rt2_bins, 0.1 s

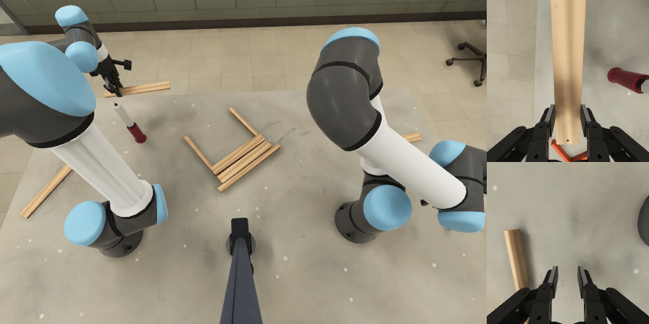R 95 -653 91, 0 0 -100, 22 98 0, 30. L 603 459 159, 0 0 -100, -99 -14 0, 37. Camera -97 -3 844, 45 -2 -89, -5 -100 0

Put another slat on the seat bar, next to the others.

0 128 128 128 128 128 128 164 121 117 140 128 126 132 174
